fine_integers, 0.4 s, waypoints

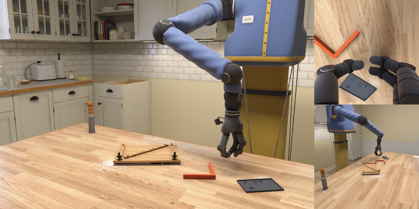R 680 47 70, 0 0 -100, -95 30 0, 12, tips 0 -18 159, 15 16 160, -15 16 160. Base. Camera 1838 407 523, -83 -53 -19, -54 84 0
67976,4691,6956,18517,-25343,-22,1203,0,-1816,15857,1517,1634,16035,-1517,1640,15999,0,0,0

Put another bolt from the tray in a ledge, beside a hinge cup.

70292,6357,6179,11286,-29261,82,1161,0,-1808,15859,1517,1646,16028,-1517,1562,15941,3,16,3
